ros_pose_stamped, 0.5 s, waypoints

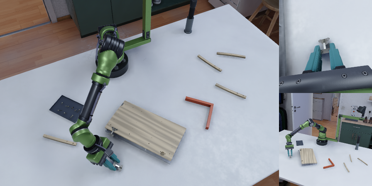R 504 -203 23, 40 33 -85, 64 -77 0, 23. Camera 854 -260 967, -53 26 -81, 45 90 0
pose: {position: {x: 0.5041, y: -0.2033, z: 0.0233}, orientation: {x: -0.905, y: -0.327, z: -0.255, w: 0.091}}
gripper: {position: 0.0228}

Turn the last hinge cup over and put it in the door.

pose: {position: {x: 0.5052, y: -0.2021, z: 0.0134}, orientation: {x: -0.939, y: -0.342, z: -0.026, w: 0.009}}
gripper: {position: 0.0199}
